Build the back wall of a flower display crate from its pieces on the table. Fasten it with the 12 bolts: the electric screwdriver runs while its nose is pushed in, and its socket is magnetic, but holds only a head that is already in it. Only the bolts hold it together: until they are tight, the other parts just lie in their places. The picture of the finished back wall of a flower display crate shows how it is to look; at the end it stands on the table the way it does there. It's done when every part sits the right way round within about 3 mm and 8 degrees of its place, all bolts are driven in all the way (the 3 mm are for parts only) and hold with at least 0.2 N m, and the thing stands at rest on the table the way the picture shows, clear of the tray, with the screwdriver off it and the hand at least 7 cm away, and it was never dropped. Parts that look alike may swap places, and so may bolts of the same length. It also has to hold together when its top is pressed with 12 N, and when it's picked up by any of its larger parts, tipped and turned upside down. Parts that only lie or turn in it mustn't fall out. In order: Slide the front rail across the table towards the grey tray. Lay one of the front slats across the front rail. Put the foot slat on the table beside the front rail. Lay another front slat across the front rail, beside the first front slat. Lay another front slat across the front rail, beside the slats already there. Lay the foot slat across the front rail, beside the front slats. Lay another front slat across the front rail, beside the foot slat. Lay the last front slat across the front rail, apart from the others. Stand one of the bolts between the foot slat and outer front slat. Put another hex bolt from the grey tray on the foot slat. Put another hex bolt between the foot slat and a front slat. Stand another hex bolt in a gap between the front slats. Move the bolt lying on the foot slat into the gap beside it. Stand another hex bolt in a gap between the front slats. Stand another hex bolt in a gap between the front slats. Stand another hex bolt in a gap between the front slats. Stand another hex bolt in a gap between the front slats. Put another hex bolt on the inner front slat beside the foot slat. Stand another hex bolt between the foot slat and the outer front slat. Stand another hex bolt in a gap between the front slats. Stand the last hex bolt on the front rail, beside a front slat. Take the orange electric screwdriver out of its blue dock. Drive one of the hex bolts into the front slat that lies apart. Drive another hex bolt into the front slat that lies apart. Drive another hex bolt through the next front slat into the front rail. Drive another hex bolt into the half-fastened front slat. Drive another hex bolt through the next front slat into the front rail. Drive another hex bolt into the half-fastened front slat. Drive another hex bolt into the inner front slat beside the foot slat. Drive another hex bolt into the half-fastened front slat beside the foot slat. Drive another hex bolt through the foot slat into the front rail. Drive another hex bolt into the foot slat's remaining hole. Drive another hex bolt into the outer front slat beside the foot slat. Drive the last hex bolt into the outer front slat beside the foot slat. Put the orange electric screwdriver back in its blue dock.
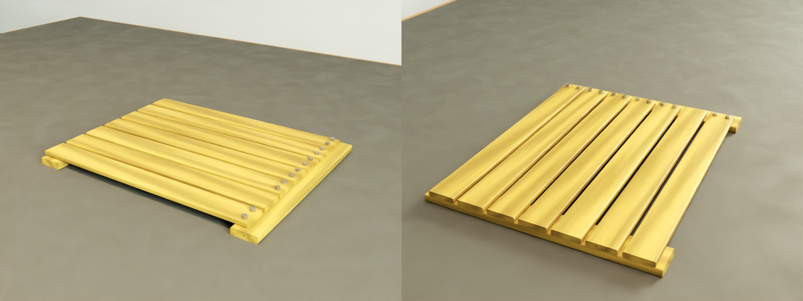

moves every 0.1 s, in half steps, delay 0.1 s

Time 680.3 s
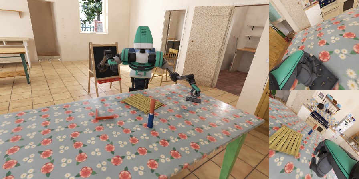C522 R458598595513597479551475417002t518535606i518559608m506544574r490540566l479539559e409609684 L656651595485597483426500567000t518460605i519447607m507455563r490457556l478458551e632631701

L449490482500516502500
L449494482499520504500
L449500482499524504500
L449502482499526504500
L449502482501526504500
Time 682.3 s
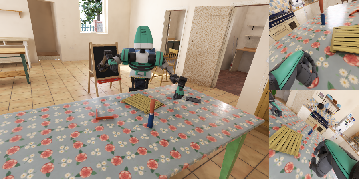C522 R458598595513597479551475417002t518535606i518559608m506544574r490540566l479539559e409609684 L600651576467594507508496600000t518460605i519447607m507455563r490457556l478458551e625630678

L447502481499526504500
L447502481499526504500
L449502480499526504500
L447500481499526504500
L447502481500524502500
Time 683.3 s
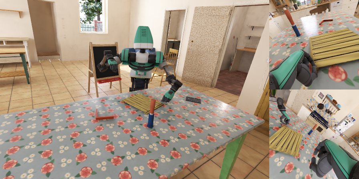C522 R458598595513597479551475417002t518535606i518559608m506544574r490540566l479539559e409609684 L572653567467592522552498585000t518460605i519447607m507455563r490457556l478458551e609625657

L458502484498520502500
L467502489500514502500
L478500494500510502500
L489500498
L496500501498502500500
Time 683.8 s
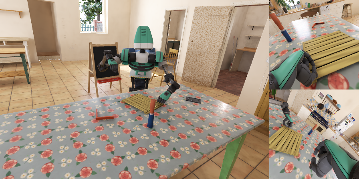C522 R458598595513597479551475417002t518535606i518559608m506544574r490540566l479539559e409609684 L562653563470591528567500575000t518460605i519447607m507455563r490457556l478458551e601620649

hold
hold
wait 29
L498500500
L495502503
L491506508
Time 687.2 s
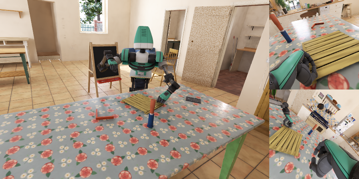C522 R458598595513597479551475417002t518535606i518559608m506544574r490540566l479539559e409609684 L562653564470591527567500574000t518460605i519447607m507455563r490457556l478458551e601620649

L488510513500502500500
L486512513
L490514510
L495512507
L499508504
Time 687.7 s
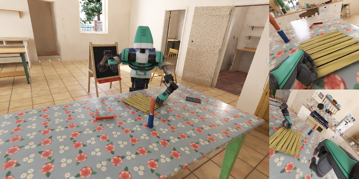C522 R458598595513597479551475417002t518535606i518559608m506544574r490540566l479539559e409609684 L559656566470591527567500574000t518460605i519447607m507455563r490457556l478458551e601623651

L500504502t500498499i500502499
Lt500499500i500501500
Lt500501500i500499500
Lt500502500i500498500
Lt500503500i500497500
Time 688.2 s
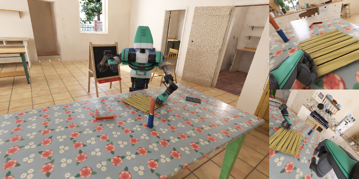C522 R458598595513597479551475417002t518535606i518559608m506544574r490540566l479539559e409609684 L559657567470591527567500574000t518460606i519447607m507455563r490457556l478458551e601623652

hold
Lt500502500
Lt500502500
Lt500504500i499496500
Lt500503500
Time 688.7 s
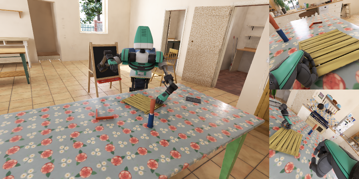C522 R458598595513597479551475417002t518535606i518559608m506544574r490540566l479539559e409609684 L559658567470591527567500574000t518463605i519444607m507455563r490457556l479458551e601623652

Li499496500
hold
hold
hold
hold
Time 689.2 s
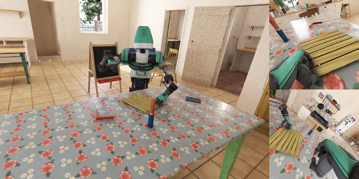C522 R458598595513597479551475417002t518535606i518559608m506544574r490540566l479539559e409609684 L559658567470591527567500574003t518465605i518440607m507455563r490457556l479458551e601623652

hold
Li500500501
Li500501501
hold
L500500500t500499500
hold
Li500501500
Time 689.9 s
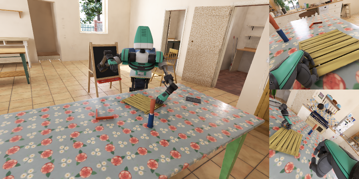C522 R458598595513597479550475417002t518535606i518559608m506544574r490540566l479539559e409609684 L559657567470591527567500574002t518465605i518441608m507455563r490457556l479458551e601623652

hold
hold
hold
hold
hold
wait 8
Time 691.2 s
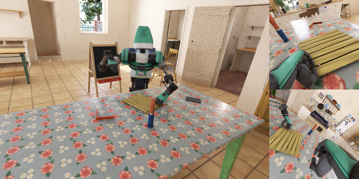C522 R458598595513597479551475417002t518535606i518559608m506544574r490540566l479539559e409609684 L559657567470591527567500574001t518465605i518442607m507455563r490457556l479458551e601623652

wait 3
Li500499499
hold
hold
L500498500i500500501
L500494500
L500488500t500501501m500500501r500501501l500500501
L502478500m500501505r500502504l500501501
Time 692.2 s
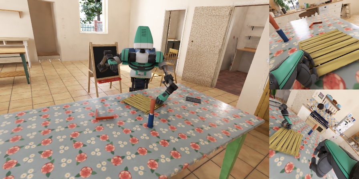C522 R458598595513597479551475417002t518535606i518559608m506544574r490540566l479539559e409609684 L559657567470591527567500574001t518464605i518441607m507455563r490457556l479458551e601623652

L511472504500498500500m499501511r500503510l500503508
L528470508500494498500l501503506
L550476514502488498500m500500506l500501506
L575482517499482496500
L592492521499478496500
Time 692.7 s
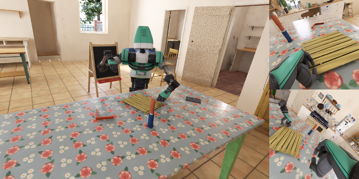C522 R458598595513597479551475417002t518535606i518559608m506544574r490540566l479539559e409609684 L565651568470592526564499577001t518465606i518441608m506457573r490460566l479461558e605623654

L603498525499474496500
L606504527499474496500
L604506527499474496500
L602508528501474494500
L601506526501474494500
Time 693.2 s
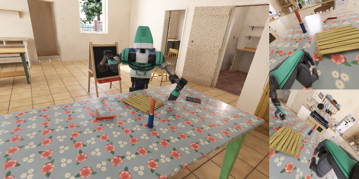C522 R458598595513597479551475417002t518535606i518559608m506544574r490540566l479539559e409609684 L592651574468593517544499590001t518465606i518441608m506457574r490460566l479461560e620627667

L601504524499474494500
L601504524499474496500
L599506526499474496500
L600506528499474494500
L601504526499474494500
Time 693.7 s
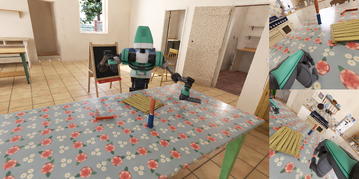C522 R458598595513597479551475417002t518535606i518559608m506544574r490540566l479539559e409609684 L616652580469595510523498597001t518465606i518441608m506457574r490460566l479461560e630627680

L601504526501474494500
L603506525501474494500
L604504527499474494500
L604502527499474494500
L603502525499474494500
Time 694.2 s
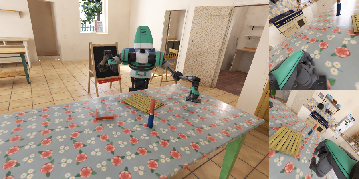C522 R458598595513597479551475417002t518535606i518559608m506544574r490540566l479539559e409609684 L647653587473596501496498600001t518465606i518441608m506457574r490460566l479461560e636624689

L594502521499476494500
L582502520501480494500
L563502515501484496500
L543502511499488496500
L524500507
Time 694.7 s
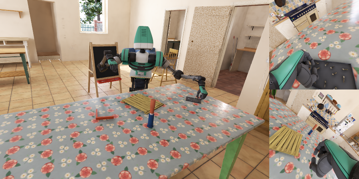C522 R458598595513597479551475417002t518535606i518559608m506544574r490540566l479539559e409609684 L670654593477597495476499597001t518465606i518441608m506457574r490460566l479461560e639621692

hold
L502498500500498500500
hold
L500500500500500500500
hold
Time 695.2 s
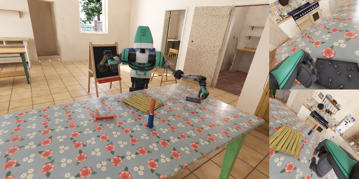C522 R458598595513597479551475417002t518535606i518559608m506544574r490540566l479539559e409609684 L673654594478597494473500596001t518465606i518441608m506457574r490460566l479461560e640621693

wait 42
L496500499500502500500
L491504498500506500500
L483508497500512500500
L477512497500516500500
L477516497500514500500
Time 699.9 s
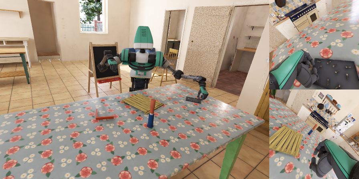C522 R458598595513597479551475417002t518535606i518559608m506544574r490540566l479539559e409609684 L671655593478597495478500597001t518465606i518441608m506457574r490460566l479461560e639621692

L483518497500510500500
L489516498
L496514499500502500500
L498510500
L500506500
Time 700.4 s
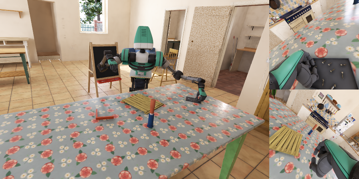C522 R458598595513597479551475417002t518535606i518559608m506544574r490540566l479539559e409609684 L668660593478598497485500599001t518465606i518441608m506457574r490460566l479461560e638622691

L500504500
hold
hold
hold
hold
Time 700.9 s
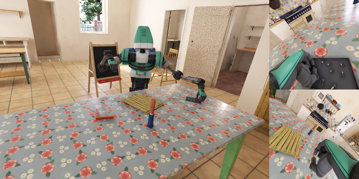C522 R458598595513597479551475417002t518535606i518559608m506544574r490540566l479539559e409609684 L668661592478598497485500599001t518465606i518441608m506457574r490460566l479461560e638623691

hold
hold
Li500500501
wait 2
Lt500499500i500502500
L500502500i500502499
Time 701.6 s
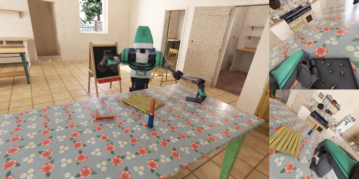C522 R458598595513597479551475417002t518535606i518559608m506544574r490540566l479539559e409609684 L668660592478598497485500599002t518465606i518441608m506457574r490460566l479461560e638623691

Lt500496498i500505497m500500498r500499498l500500498
Lt500494497i501505497m500500497r500500497l501500497
Li501505498m500500497r500500497
Lm500500497r500500497l501499497
Lt500498500m500500497r500500497
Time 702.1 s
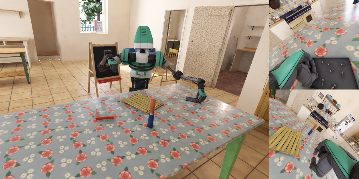C522 R458598595513597479551475417002t518535606i518559608m506544574r490540566l479539559e409609684 L668661592478598497485500599000t518461604i519446606m507457572r490460564l479461557e638623691

L500500500t500497499i500503499m500500497r500500497l500500498
Lm500500497r500500497l500500498
Lt500498500i500502500m500500497l500500498
L498502500t500499500i500501500m500500497r500499498l500499498
Lt500500501m500499498
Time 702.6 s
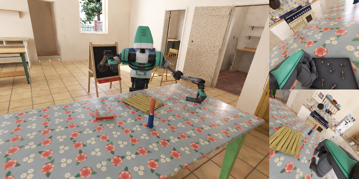C522 R458598595513597479551475417002t518535606i518559608m506544574r490540566l479539559e409609684 L668661592478598497485500599000t518460604i519447606m507457567r490460559l479460553e638623691

Li500499500m500499501r500498500l500500501
Lt500501501m500500503r500499502
Li500499501m500501504r500500503l500501503
Lt500499500i500502500m500500504r500501503
Lt500498499i500503499m500500501r500500501l500500501
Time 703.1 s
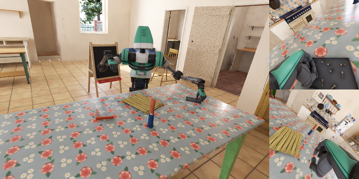C522 R458598595513597479551475417002t518535606i518559608m506544574r490540566l479539559e409609684 L667661592478598497485500599000t518460605i519446607m507456568r490458560l479460554e638623691

L500502502t501497499i501504499m500499498r500499498l500499499
Lt501496498i501504498m500500497r500500497l500499498
Lt501495498m500500497r500500497l500499498
L500502500i500504498m500500497r500499497l500499498
Ll500499498
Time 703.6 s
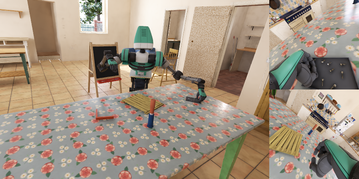C522 R458598595513597479550475417002t518535606i518559608m506544574r490540566l479539559e409609684 L667661592478598497485500599000t518460605i519447607m507456566r490459559l478459554e638623691

Lm500499498
Lm500499498l500500499
Lr499499499
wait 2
Li501505498
Lt500495498
hold
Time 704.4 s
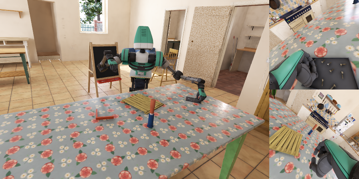C522 R458598595513597479550475417002t518535606i518559608m506544574r490540566l479539559e409609684 L667661592478598497486500599000t518460605i519447607m507455563r489457556l478458551e638623691

hold
L500500500
L500498500
L500494500
L500486500
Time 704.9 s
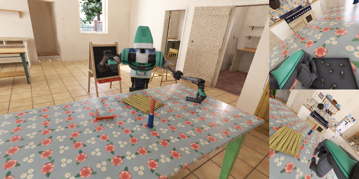C522 R458598595513597479551475417002t518535606i518559608m506544574r490540566l479539559e409609684 L667661592478598497485500599000t518460606i519447607m507455563r489457556l478458551e638623691

L496478501
L490470500
L483468497i501505497
L472470494
L463472491
